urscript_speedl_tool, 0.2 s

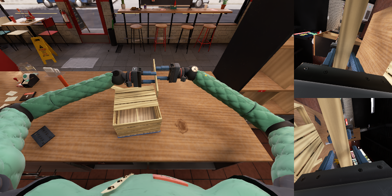R 64 377 532, -100 0 0, 0 -100 0, 59. L 40 377 490, 100 1 0, -1 100 -1, 45. Base. Head 0 48. Camera 1522, 0 75 66, 100 0 0

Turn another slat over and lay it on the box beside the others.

speedl(in_tool([0.000, -0.003, -0.166, 0.00, 0.00, 0.00]), a=5) # right
rq_move(119) # right
speedl(in_tool([0.003, -0.001, -0.001, 0.00, 0.00, 0.00]), a=5) # left
rq_move(175) # left
set_base([0.000, 0.000, 0.00])
set_head([0.00, 0.00])
